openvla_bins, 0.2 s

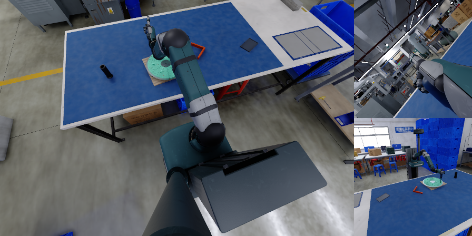R -240 -595 782, -88 -46 14, 48 -83 29, 0, tips 66 95 80, 22 42 75, 5 42 76. Base. Camera 733, 0 -36 -93

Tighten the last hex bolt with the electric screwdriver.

128 128 129 128 128 128 0 128 128 128 128 128 128 128 128 128 128 128 128
